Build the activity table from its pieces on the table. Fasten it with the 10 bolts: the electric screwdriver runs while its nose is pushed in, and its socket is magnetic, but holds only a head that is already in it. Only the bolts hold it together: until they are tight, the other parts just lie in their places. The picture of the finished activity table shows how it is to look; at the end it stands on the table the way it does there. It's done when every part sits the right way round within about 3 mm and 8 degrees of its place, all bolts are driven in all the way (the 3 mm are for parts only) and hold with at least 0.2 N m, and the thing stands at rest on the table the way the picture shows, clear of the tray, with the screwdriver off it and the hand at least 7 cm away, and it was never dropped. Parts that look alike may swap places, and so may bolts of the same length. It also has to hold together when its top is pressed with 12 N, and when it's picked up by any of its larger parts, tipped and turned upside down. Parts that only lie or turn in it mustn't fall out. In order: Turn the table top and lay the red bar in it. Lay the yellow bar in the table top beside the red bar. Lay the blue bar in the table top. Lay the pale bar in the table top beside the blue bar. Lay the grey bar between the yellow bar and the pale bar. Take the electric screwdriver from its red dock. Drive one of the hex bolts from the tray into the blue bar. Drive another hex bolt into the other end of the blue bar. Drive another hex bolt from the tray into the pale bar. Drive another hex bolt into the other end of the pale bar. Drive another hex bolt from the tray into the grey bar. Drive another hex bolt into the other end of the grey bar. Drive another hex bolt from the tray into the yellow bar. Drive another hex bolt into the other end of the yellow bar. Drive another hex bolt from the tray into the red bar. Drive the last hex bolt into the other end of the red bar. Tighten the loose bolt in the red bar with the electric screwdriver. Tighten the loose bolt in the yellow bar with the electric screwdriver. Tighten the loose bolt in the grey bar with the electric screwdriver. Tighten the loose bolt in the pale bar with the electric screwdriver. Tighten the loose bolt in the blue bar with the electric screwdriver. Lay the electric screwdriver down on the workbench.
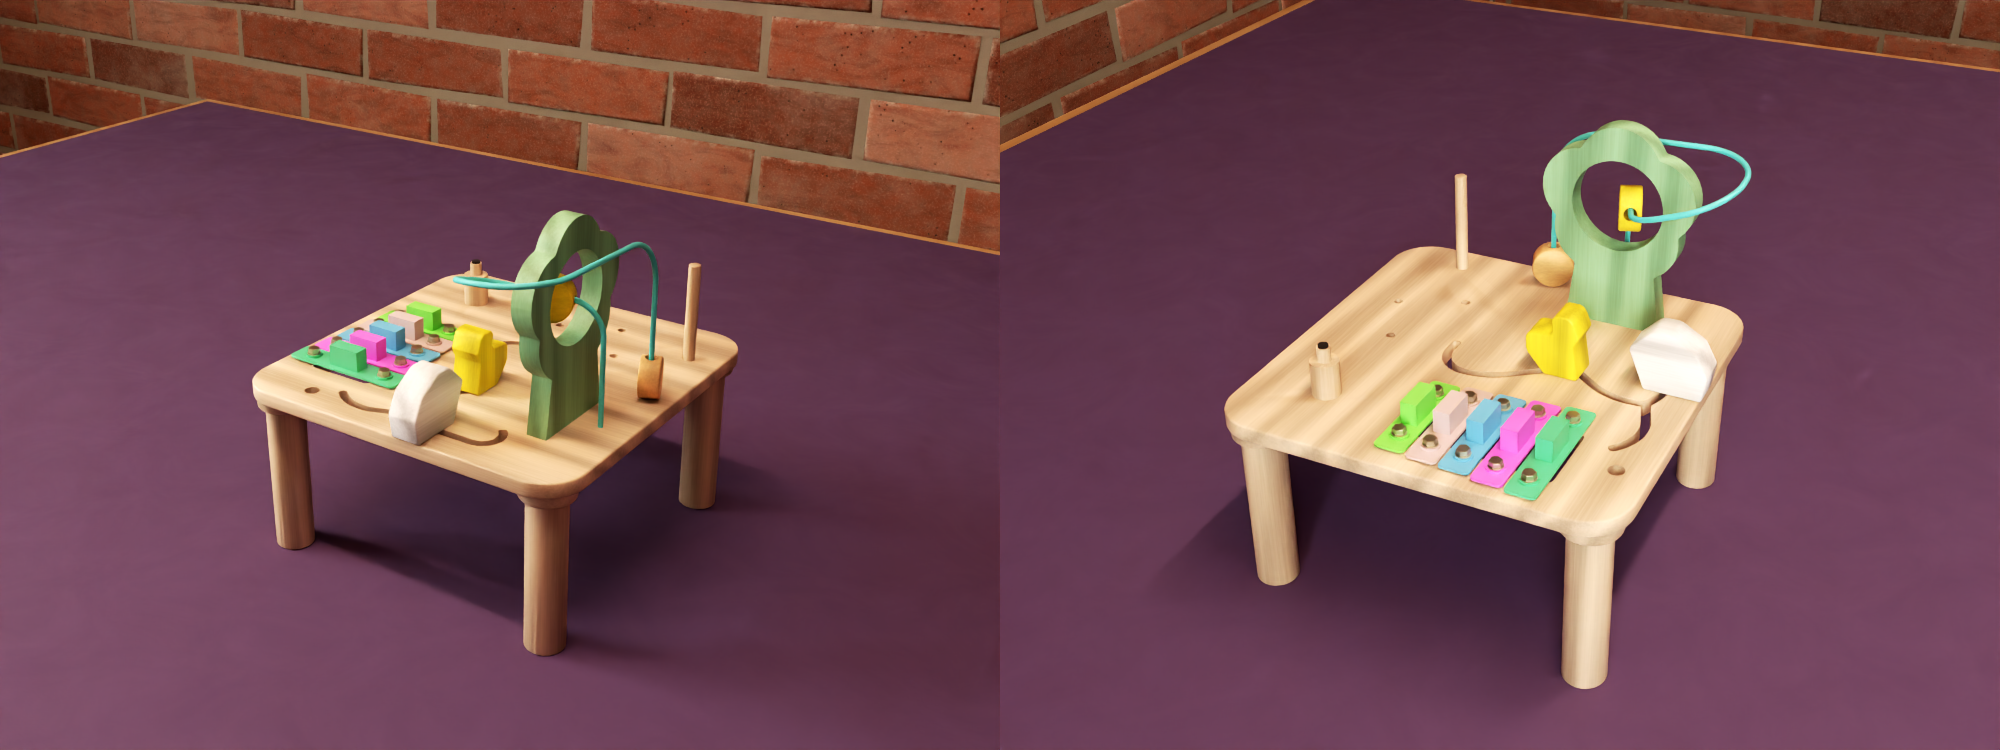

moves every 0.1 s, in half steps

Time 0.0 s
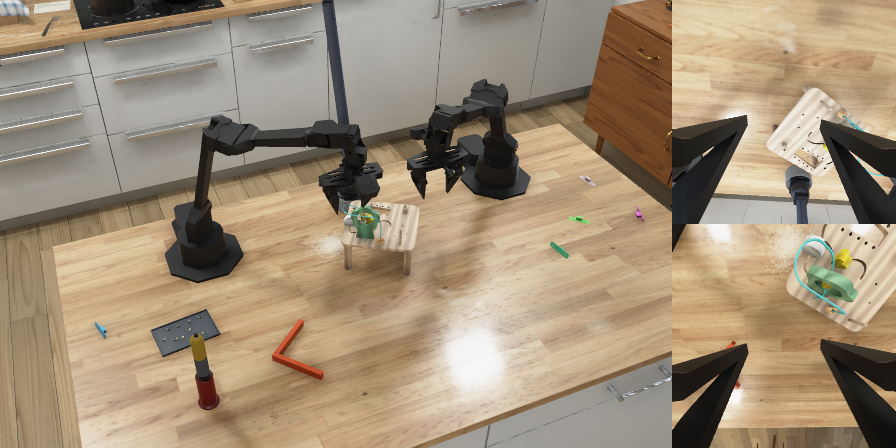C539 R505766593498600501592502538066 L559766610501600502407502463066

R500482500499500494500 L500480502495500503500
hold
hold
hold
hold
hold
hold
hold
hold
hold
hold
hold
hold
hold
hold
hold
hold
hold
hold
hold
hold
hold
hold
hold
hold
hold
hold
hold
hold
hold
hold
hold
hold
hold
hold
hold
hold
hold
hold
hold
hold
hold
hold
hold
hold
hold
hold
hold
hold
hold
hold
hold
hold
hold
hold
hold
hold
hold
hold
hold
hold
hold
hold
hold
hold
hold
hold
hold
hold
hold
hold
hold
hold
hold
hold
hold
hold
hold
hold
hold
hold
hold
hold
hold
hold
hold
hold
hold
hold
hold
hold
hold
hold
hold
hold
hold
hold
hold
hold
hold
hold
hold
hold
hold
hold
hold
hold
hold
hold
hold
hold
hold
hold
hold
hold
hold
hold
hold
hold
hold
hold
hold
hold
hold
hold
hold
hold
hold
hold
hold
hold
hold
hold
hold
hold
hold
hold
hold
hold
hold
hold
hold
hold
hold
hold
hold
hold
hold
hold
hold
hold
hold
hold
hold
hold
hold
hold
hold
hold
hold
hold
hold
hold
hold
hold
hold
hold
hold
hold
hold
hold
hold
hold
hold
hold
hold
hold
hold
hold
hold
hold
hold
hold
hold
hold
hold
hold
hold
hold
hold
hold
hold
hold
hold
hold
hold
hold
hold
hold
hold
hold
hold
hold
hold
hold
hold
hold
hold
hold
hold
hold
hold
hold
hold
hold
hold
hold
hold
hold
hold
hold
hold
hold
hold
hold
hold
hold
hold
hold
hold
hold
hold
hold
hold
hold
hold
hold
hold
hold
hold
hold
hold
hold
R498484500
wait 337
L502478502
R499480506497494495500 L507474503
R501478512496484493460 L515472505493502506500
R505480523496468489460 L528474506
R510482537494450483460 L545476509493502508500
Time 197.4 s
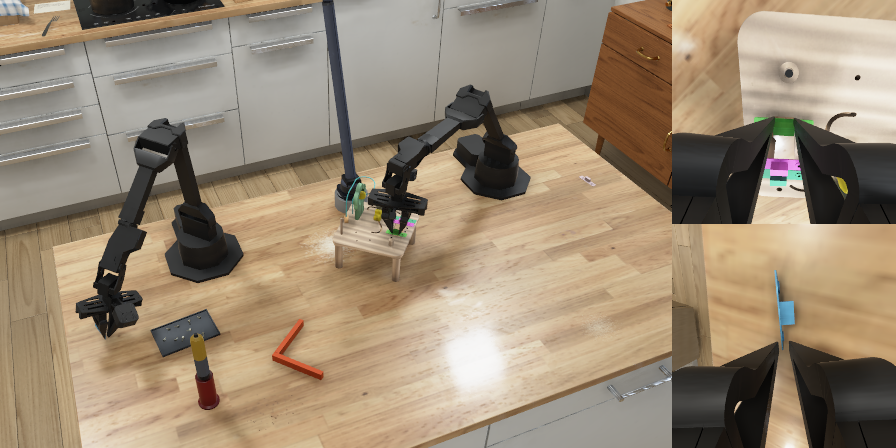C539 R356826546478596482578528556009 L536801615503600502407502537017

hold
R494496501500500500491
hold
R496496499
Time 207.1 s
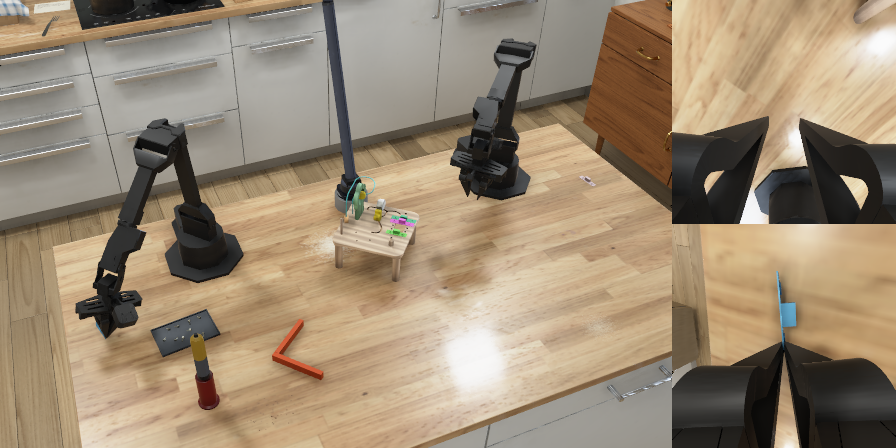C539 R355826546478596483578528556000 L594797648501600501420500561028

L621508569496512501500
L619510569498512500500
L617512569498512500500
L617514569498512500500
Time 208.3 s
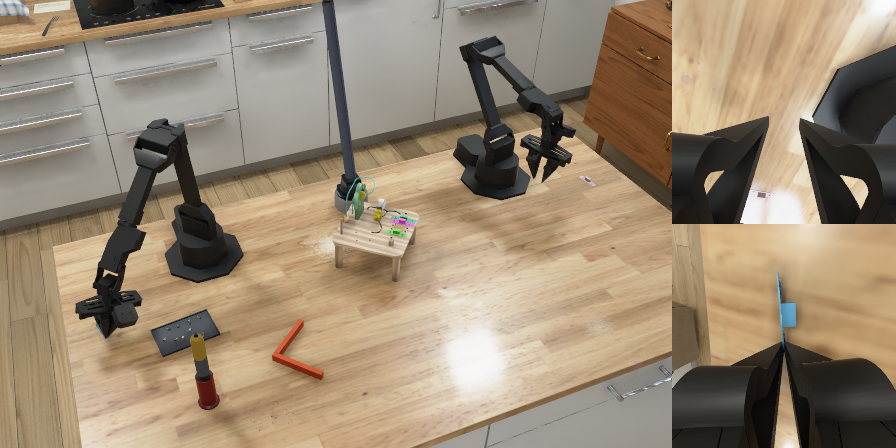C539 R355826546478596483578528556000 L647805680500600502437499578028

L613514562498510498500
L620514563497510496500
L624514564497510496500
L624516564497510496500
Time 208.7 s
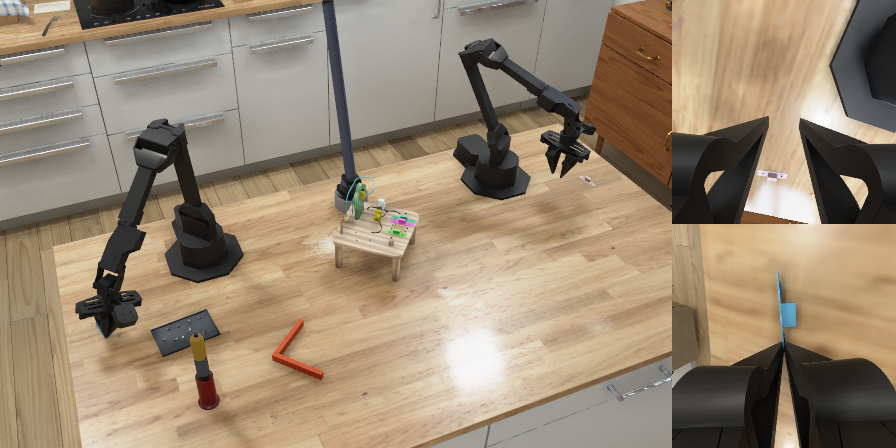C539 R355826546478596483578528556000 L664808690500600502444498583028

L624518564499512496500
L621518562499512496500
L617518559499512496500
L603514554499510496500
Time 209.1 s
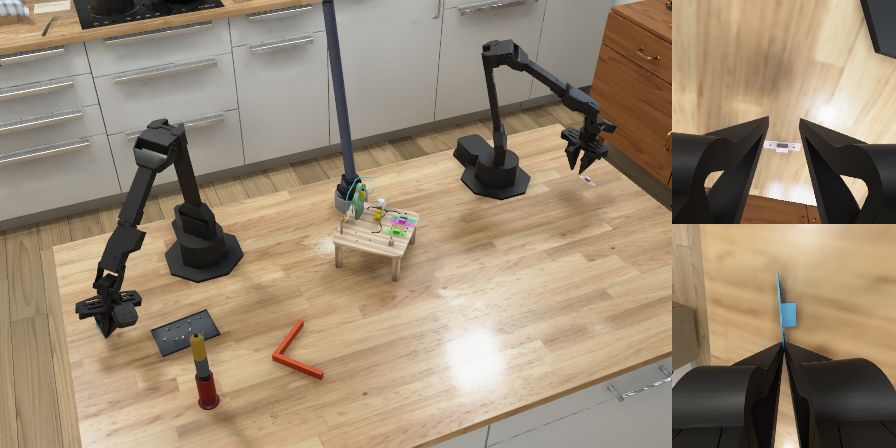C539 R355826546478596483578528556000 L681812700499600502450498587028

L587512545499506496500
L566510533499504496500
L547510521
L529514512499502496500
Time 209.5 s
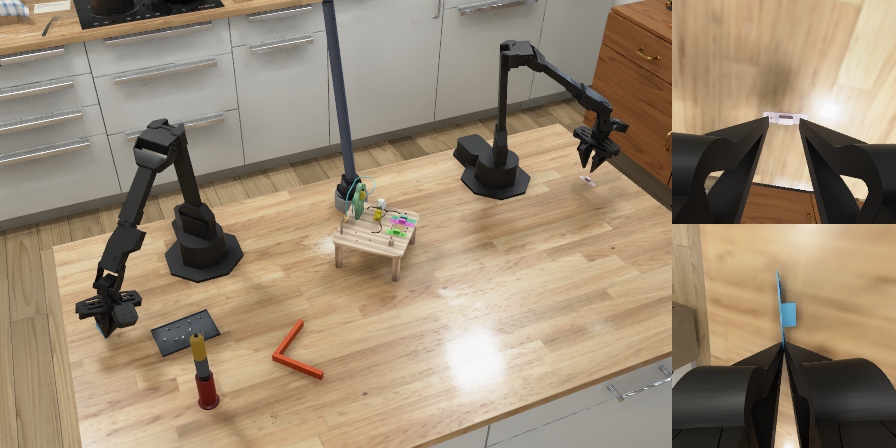C539 R355826546478596483578528556000 L691816707499600502453498588028

L514520509500502498500
L508522507
L504522507
L501518506
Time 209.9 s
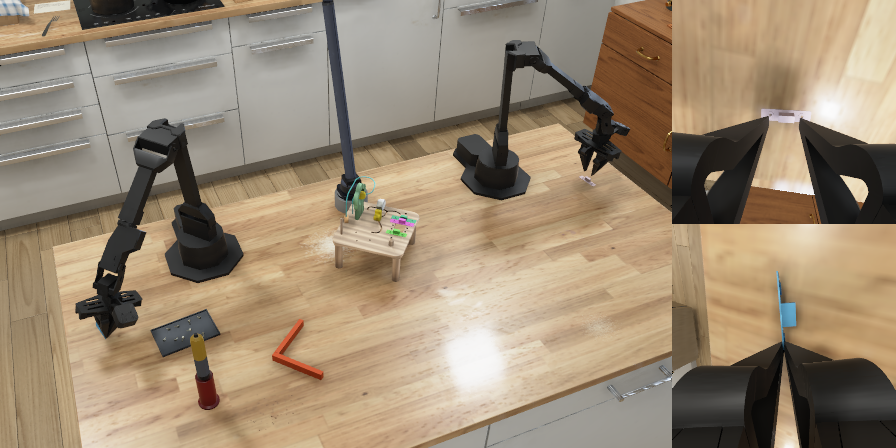C539 R355826546478596483578528556000 L692819707500600502454498589028

L501512504
hold
hold
hold
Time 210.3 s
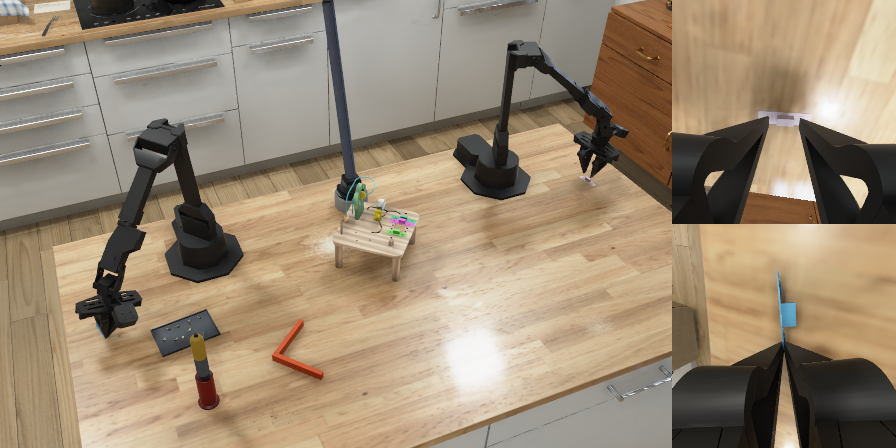C539 R355826546478596483578528556000 L692821708500600502454498589028

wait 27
L503500504
L503504504
L503512504
L501520504
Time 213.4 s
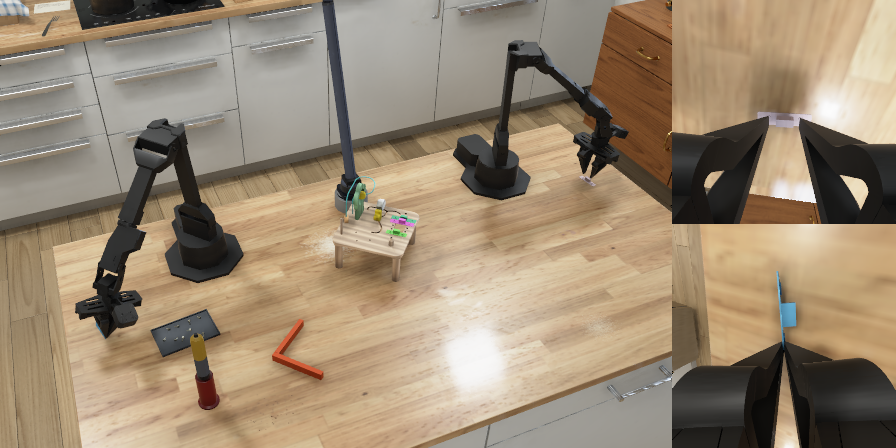C539 R355826546478596483578528556000 L692822708500600502454498589028

L501524504
L503520504
L503514504
hold
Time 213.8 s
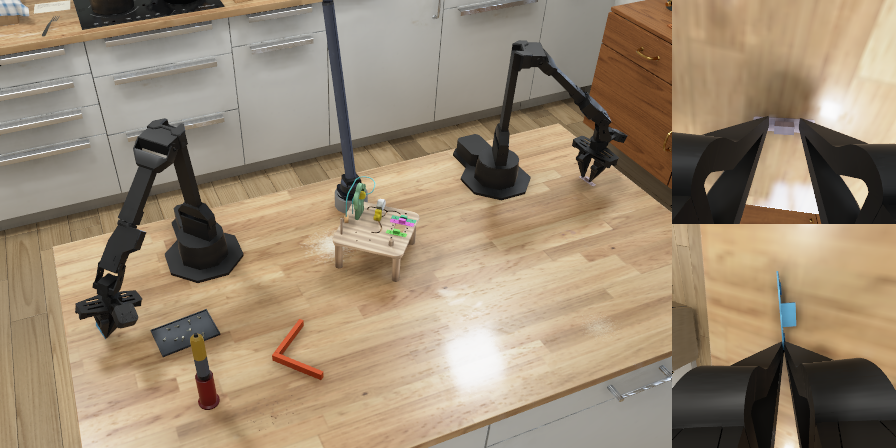C539 R355826546478596483578528556000 L692825708500600502454498589028

hold
L503500504500500500500
L503498504500500500472
L503498504
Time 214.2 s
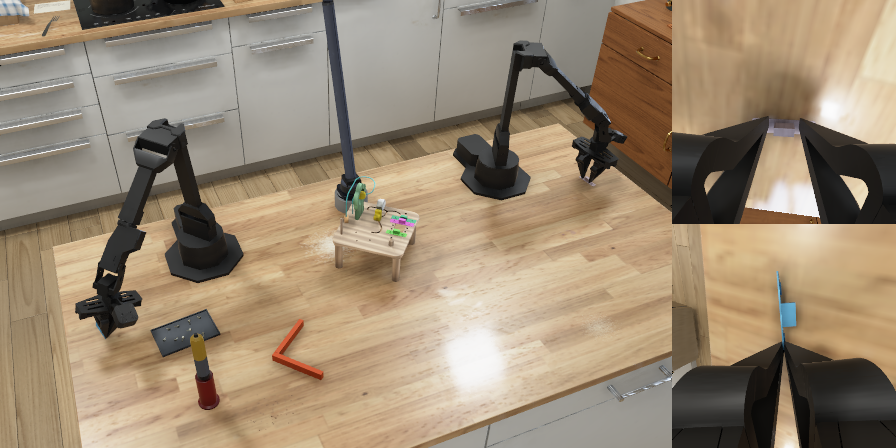C539 R355826546478596483578528556000 L692826708499600502454498589025

hold
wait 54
L508488500499500496500
L512476499499500494500
L514462499
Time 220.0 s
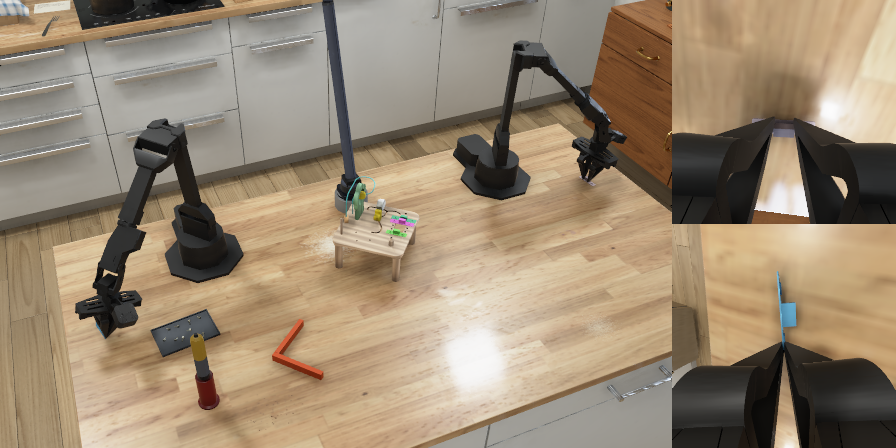C539 R355826546478596483578528556000 L692826708499600502454498589017

L516446497500500492500
L509442494500500492500
L496448491501498494500
L477456480499496496500
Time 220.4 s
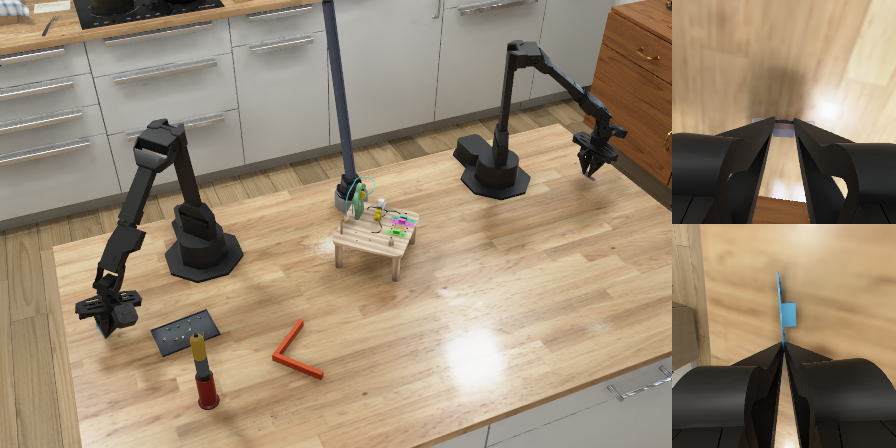C539 R355826546478596483578528556000 L691821708499600502453498588017

L461462471499494496500
L438464458499492496500
L421464447499490496500
L405464438499490496500
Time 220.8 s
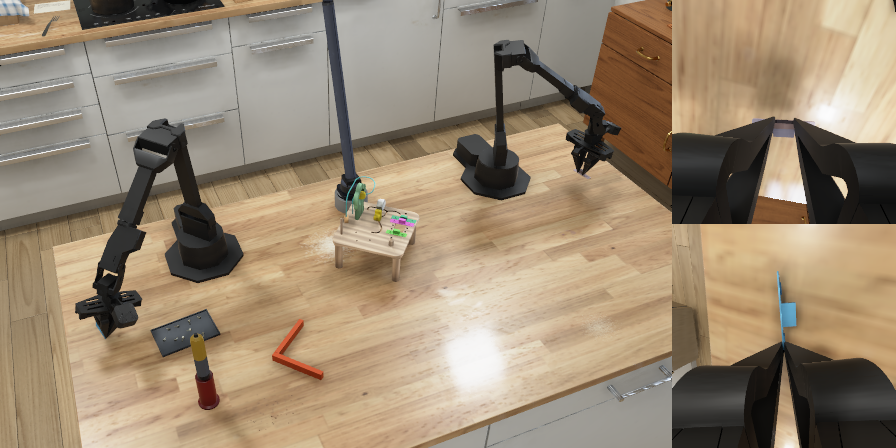C539 R355826546478596483578528556000 L683816703499600502448498586017

L394466432497488496500
L387468432498488498500
L385470430498488498500
L384470433498488498500
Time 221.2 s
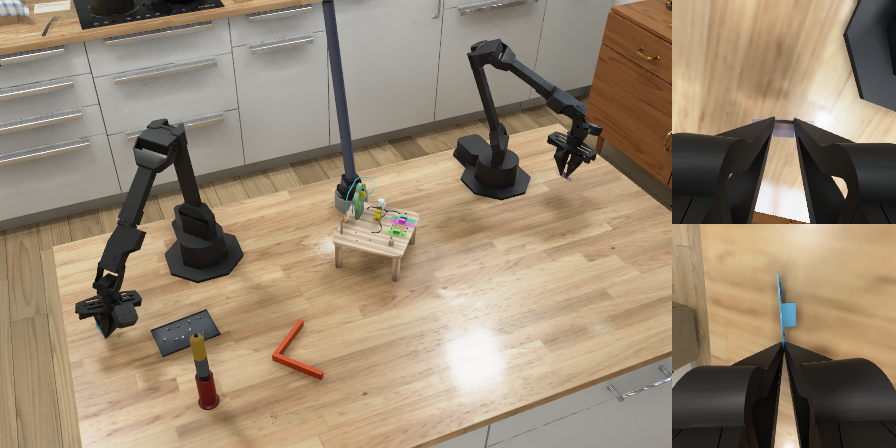C539 R355826546478596483578528556000 L666811692500600501441499581017

L386470434498488498500
L392470435497490496500
L400468435495490497500
L403468439495492497500
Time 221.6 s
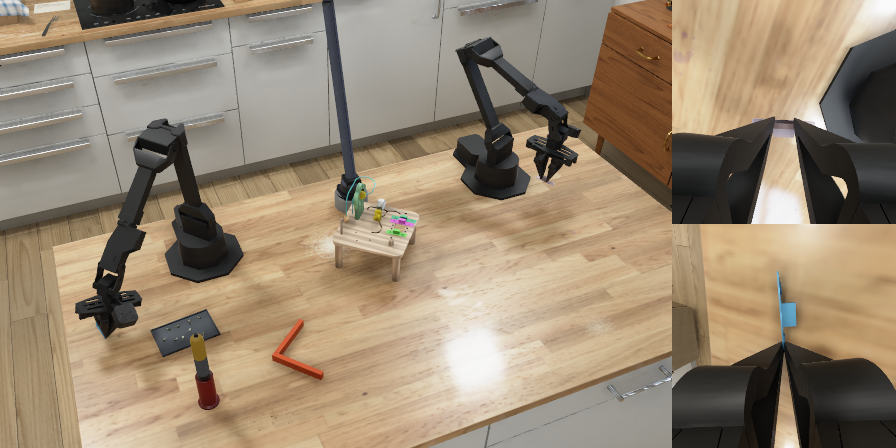C539 R355826546478596483578528556000 L649807681501600501435500576017

L406470440498492498500
L403470439496492499500
L402468435496492499500
L395468430494490499500
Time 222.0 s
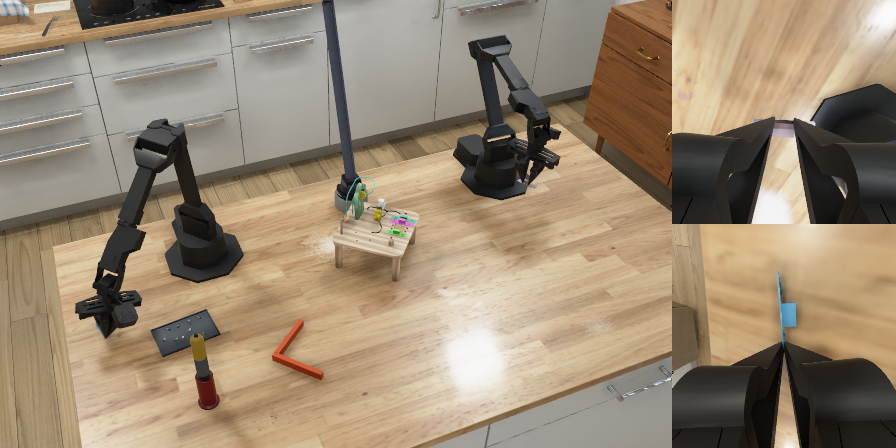C539 R355826546478596483578528556000 L633804673501600500430500571017

L391468427494490499500
L383468422494490501500
L379468421494490501500
L377470420494488501500
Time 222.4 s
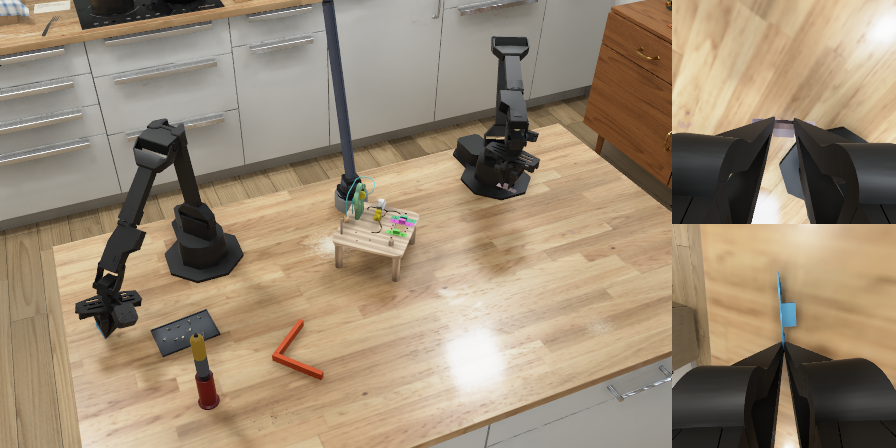C539 R355826546478596483578528556000 L616800663501600500425501566017

L372470419494488501500
L372472419495488503500
L373474421496488503500
L373478421496488503500
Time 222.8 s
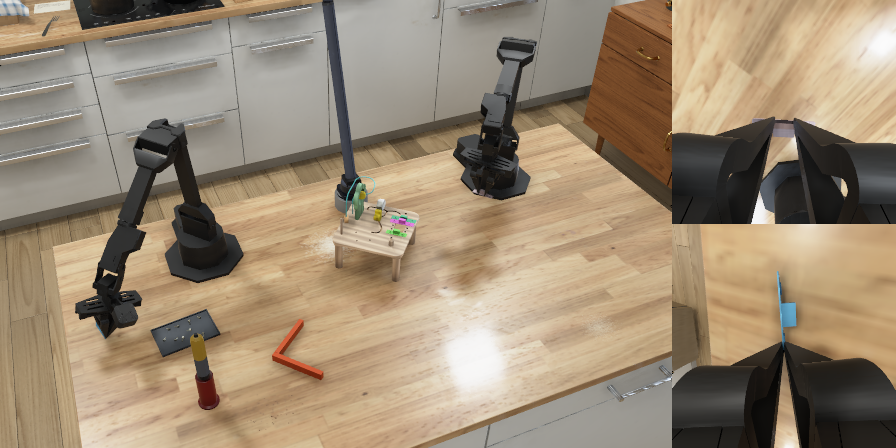C539 R355826546478596483578528556000 L597797651501600499420501559017

L369478423496488503500
L367476424496488503500
L368474426496486503500
L370476427497486505500
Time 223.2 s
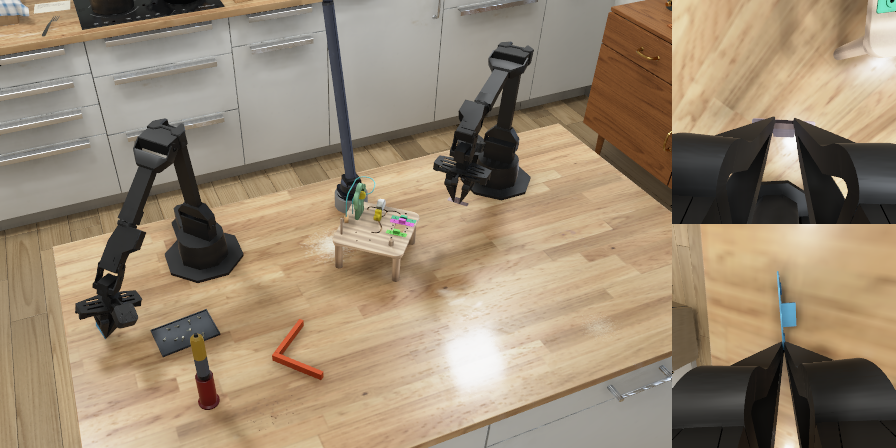C539 R355826546478596483578528556000 L578795640501600499415501553017

L372478427497486505500
L373480429497486505500
L373480429497486505500
L378480434497486505500
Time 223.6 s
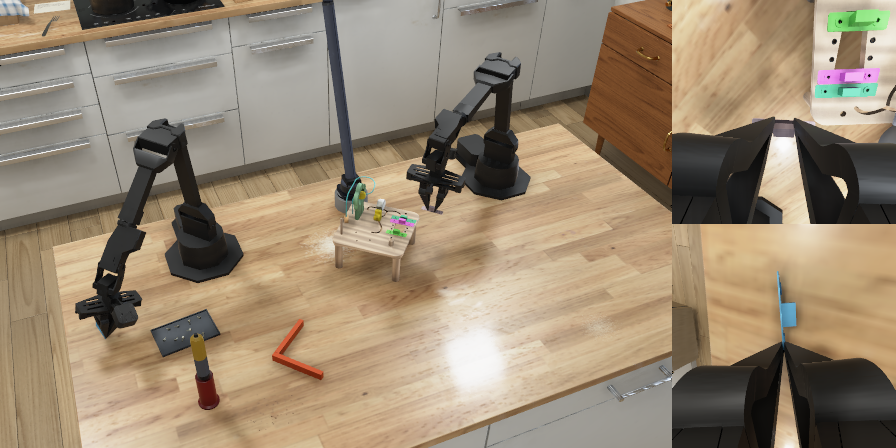C539 R355826546478596483578528556000 L559794629500600500411500545017

L387480438497488505500
L403480445496490503500
L419482456496492503500
L440484468496494503500
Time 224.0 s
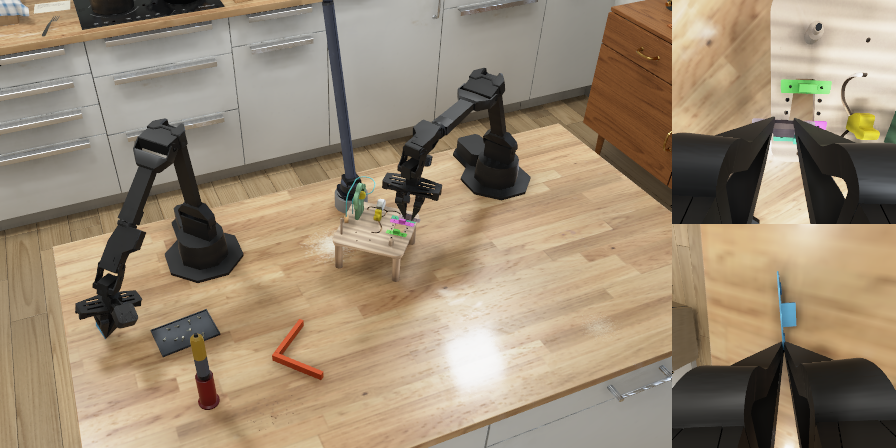C539 R355826546478596483578528556000 L544794620500600500408500539017

L457488478495496505500
L471498490
L481510498496498503500
L486514503498500502500
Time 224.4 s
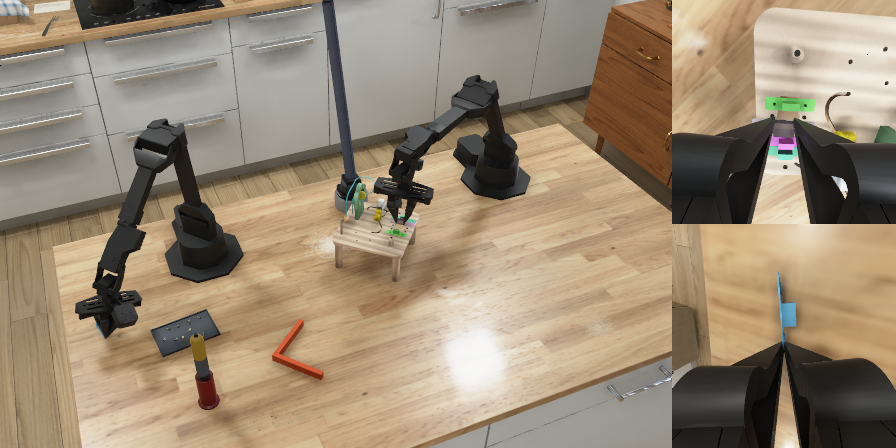C539 R355826546478596483578528556000 L539795618499600499407500538017

L491516504
L493512504
hold
L495498503
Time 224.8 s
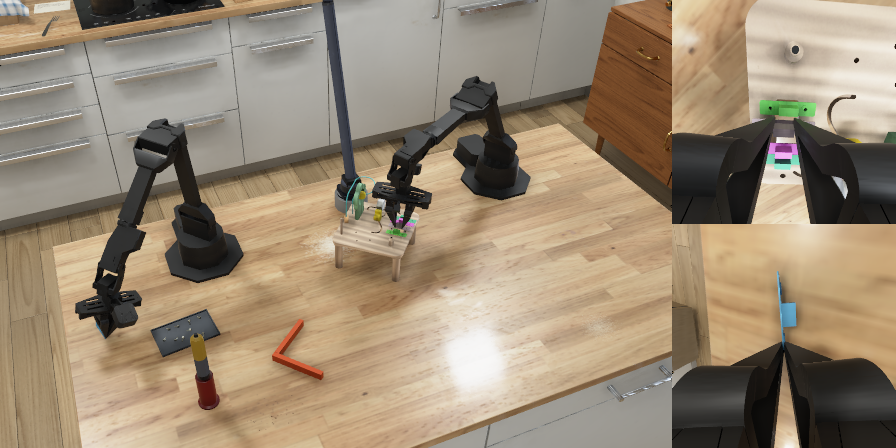C539 R355826546478596483578528556000 L538799618500600500407500538017

hold
hold
hold
hold
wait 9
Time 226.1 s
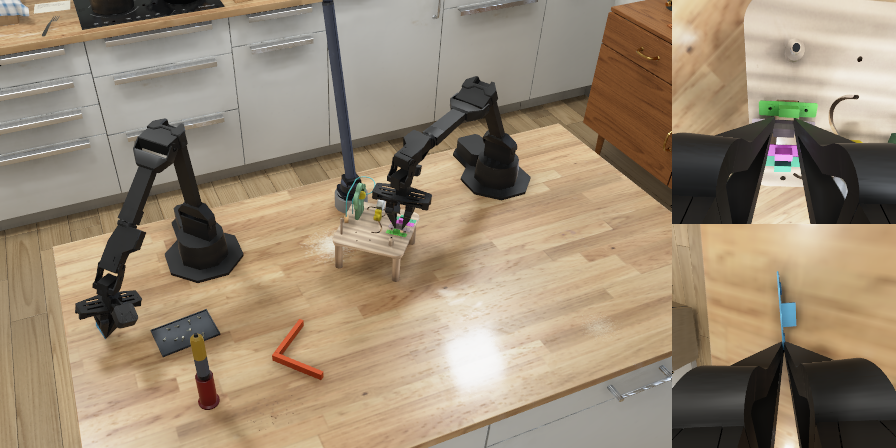C539 R355826546478596483578528556000 L539800619500600500407500538017

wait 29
L492488502
L490492502
L490496502
L490498502
L490500502
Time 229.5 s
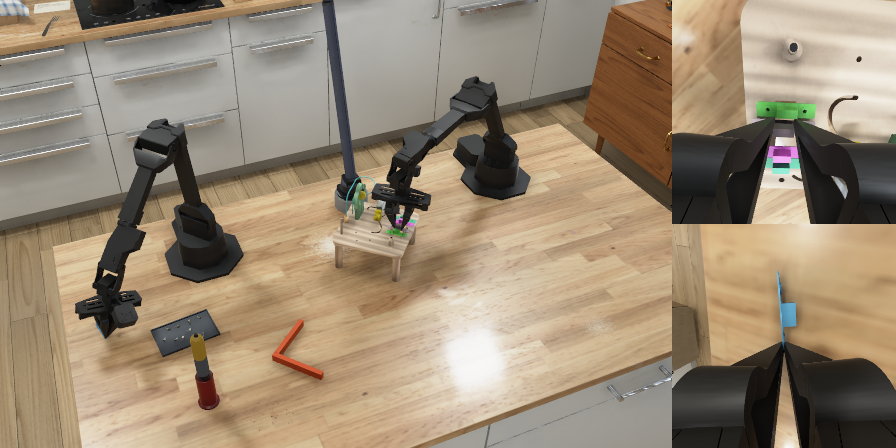C539 R355826546478596483578528556000 L538801619500600500407500538017

L492498502
hold
hold
hold
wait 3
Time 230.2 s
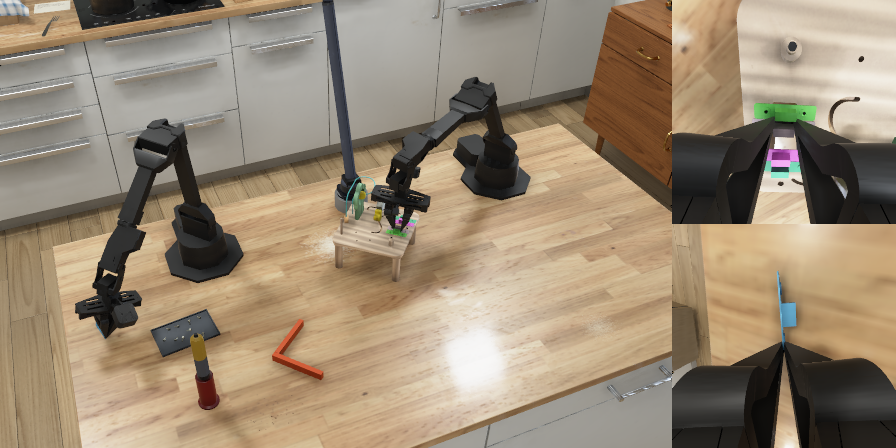C539 R355826546478596483578528556000 L538802619500600500407500538017

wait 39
L494492501498500502515
L494492501498500502506
hold
L494490501
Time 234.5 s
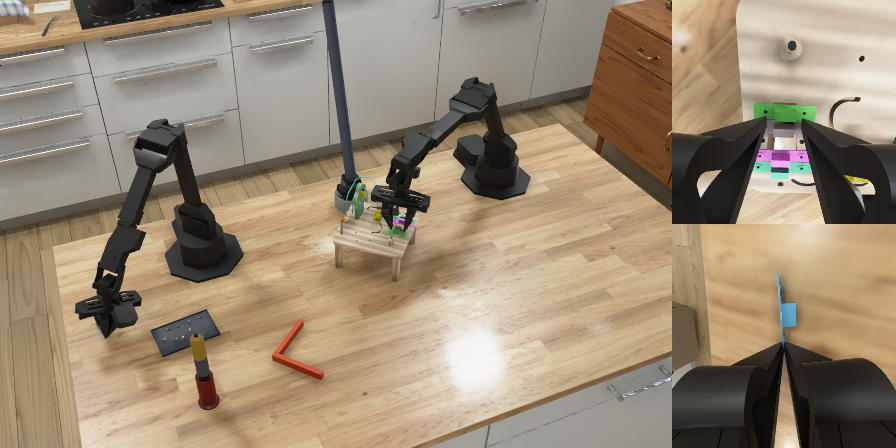C539 R355826546478596483578528556000 L538802619500600500407500538032

hold
hold
hold
hold
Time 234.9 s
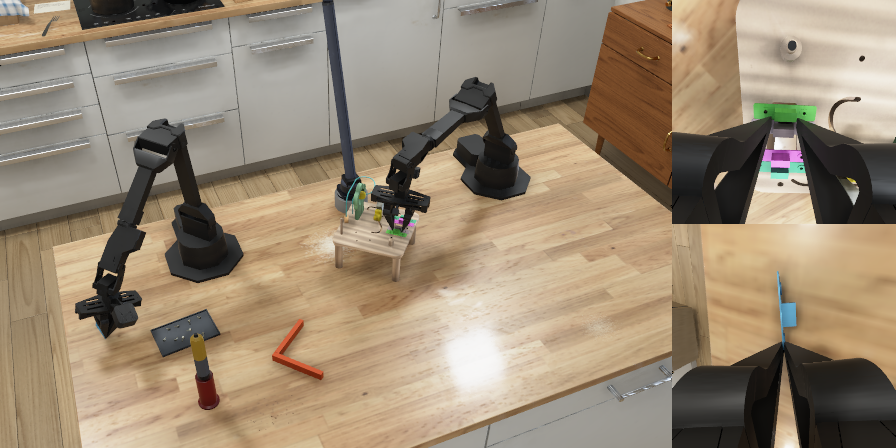C539 R355826546478596483578528556000 L538802619500600500407500538023

R497492496498500502500 L494484501496500503500
R494480491495500503500 L493462497493500506500
R493466487 L493440495491500508500
R493452487493500504500 L495424495491498508500
R497440486 L498414492489498508500
R506442489492498502500 L506420489488502509500
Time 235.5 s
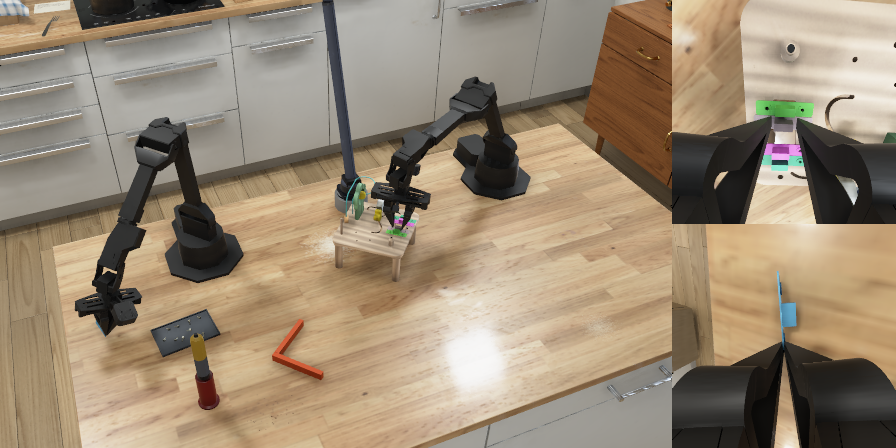C539 R356824547478596483578527556000 L538798619500600500407500538023

R523452493494498499500 L512436481484508510505
R546462496491498496500 L523448462471520516500
R567468500488498492500 L535456442457532521500
R593476507489500488500 L549462420441544523497
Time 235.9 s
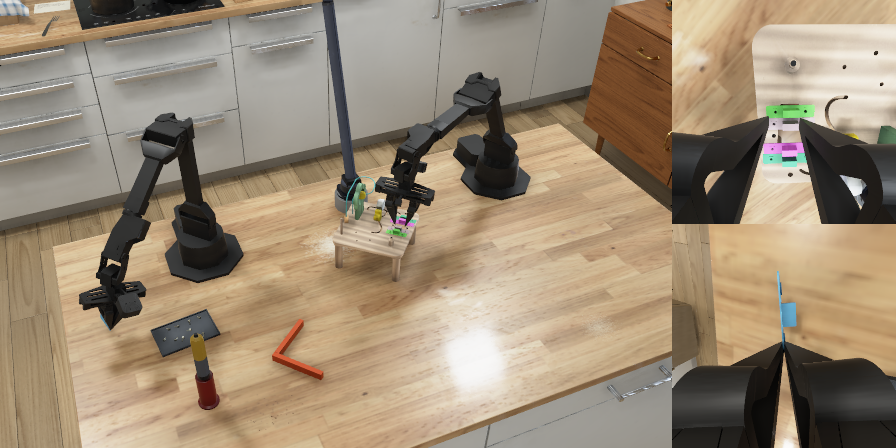C539 R361820547481596481578526556000 L540795615495599491412499547028

R611480511488500484500 L558462406429552521500
R625482512490498482500 L559460402422554517500
R634484517490496480500 L554460407420550511500
R639484518491496477500 L544460425432540506500
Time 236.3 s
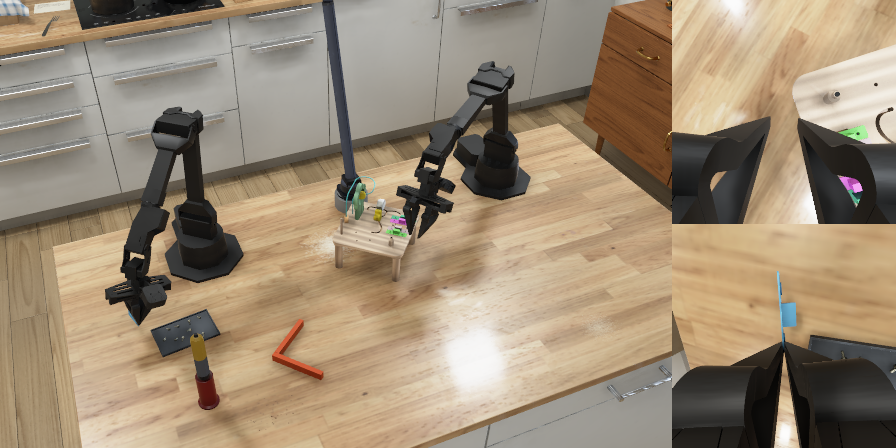C539 R379818550490597478580521556000 L548794601480590461429514569025

R639484522491496475500 L531462444446530503500
R639482522493496475500 L515470462466518503500
R638482522495496475500 L504478471480510502500
R641484519497496474500 L497486476
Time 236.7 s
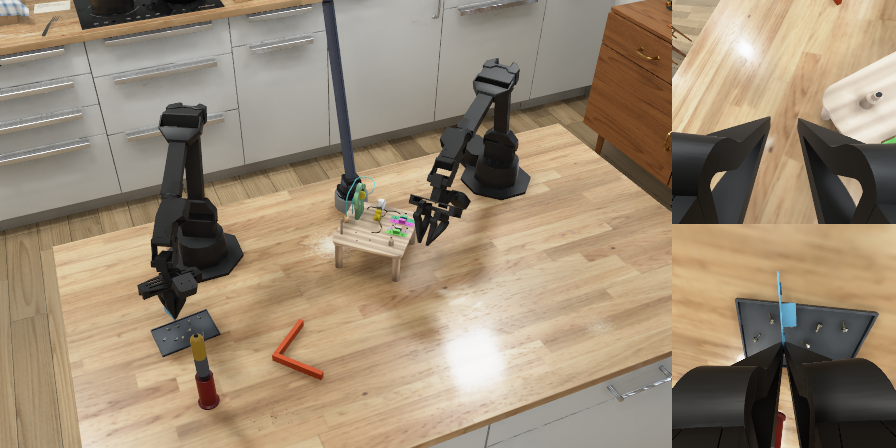C539 R400817554504597475581512557000 L552794594473580446439529574025

R643486519497496474500 L495494478
R646482514499494474500 L495500477495500503500
R648480512499494474500 L495496477
R646478512501494473500 L495490478
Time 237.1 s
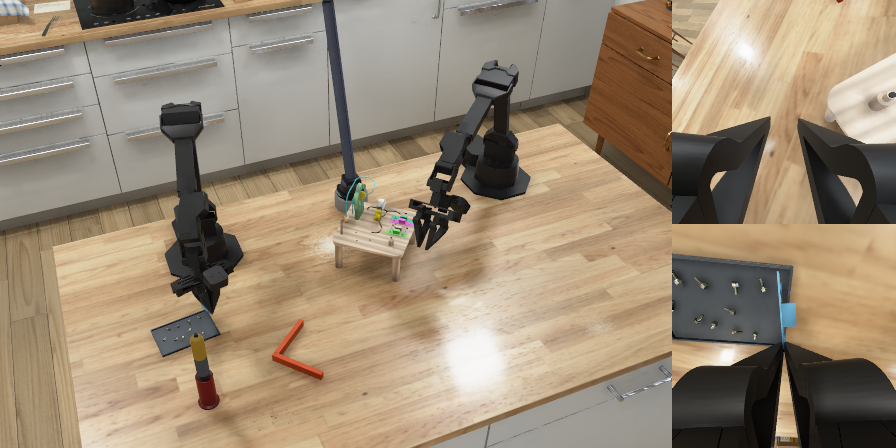C539 R423816557517596477581500559000 L551797592473580446440530574025

R645476510501494473500 L496484480
R647476510502492471500
R647476510502492471500
R648476514504492471500
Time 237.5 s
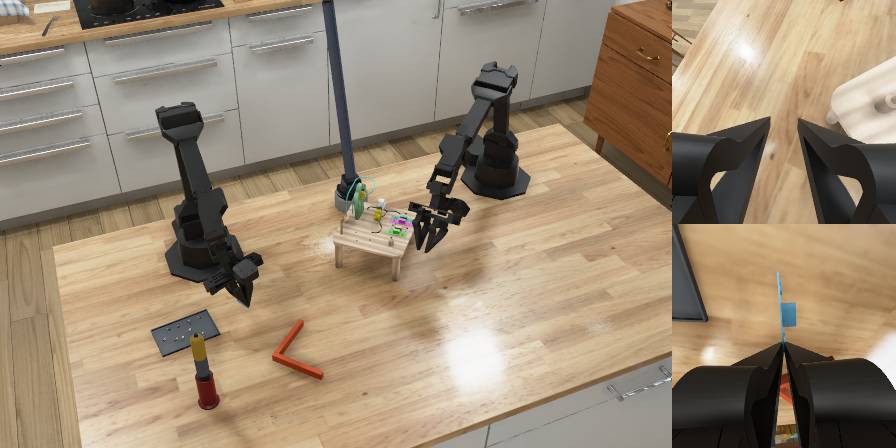C539 R444814561531593481577487562000 L551798592473580446440530574025

R650474513506492472500
R650474515508490472500
R653474517510490471500
R651474517513490473500
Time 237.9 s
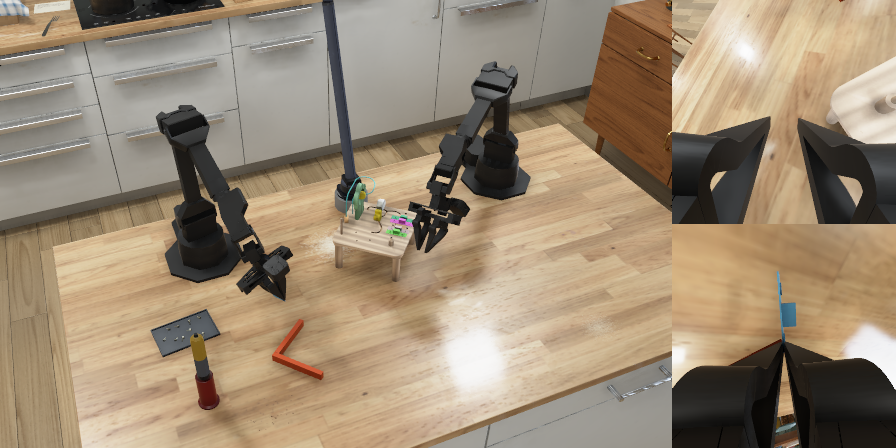C539 R466812565544589488571473565000 L551798592473580446440530574025

R649472518513488473500
R648474516513486473500
R650474515515486472500
R651474517517486474500
